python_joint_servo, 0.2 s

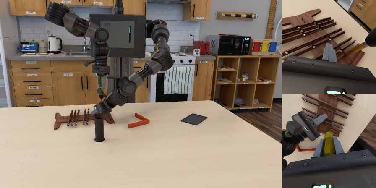R joints 101 5 -113 124 -66 -2 72, 370 -65 178, 0 0 -100, -71 -70 0, 29. L joints 68 6 -116 71 -21 32 -137, 419 -102 36, -41 -72 -56, -87 50 -1, 0. Torso joints 771. Base. Camera 1677 187 503, -96 -2 -27, -3 100 2
right.servo_j([1.770, 0.090, -1.967, 2.168, -1.154, -0.037, 1.250])
right.gripper.move(0.029)
left.servo_j([1.194, 0.103, -2.019, 1.242, -0.370, 0.561, -2.383])
left.gripper.move(0.000)
torso.move(0.771)
base.move(0.000, 0.000, 0.000)

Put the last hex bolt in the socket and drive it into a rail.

right.servo_j([1.763, 0.094, -1.969, 2.164, -1.149, -0.042, 1.242])
right.gripper.move(0.000)
left.servo_j([1.192, 0.099, -2.025, 1.235, -0.374, 0.556, -2.384])
